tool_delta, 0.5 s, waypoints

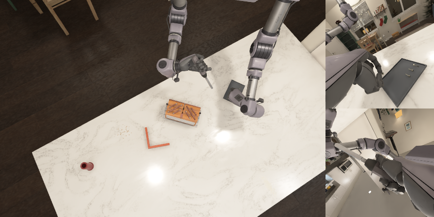R 206 939 466, 60 -45 -66, 73 -2 68, 0, tips 64 96 78, 20 32 76, 5 29 63, -10 28 59, -27 39 71. L 432 1298 478, -6 95 31, 61 28 -74, 0, tips 16 -41 107, 21 -53 109, 5 -44 66, -12 -42 59, -28 -39 54. Base. Camera 1358, 0 96 29, 100 0 0

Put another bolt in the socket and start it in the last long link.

R500500500500500500500t501499502i500500494m500502496r500501496l500500498 L457484461540509443500t501498499i500503498m500500502r500501501l500500501 B500500500
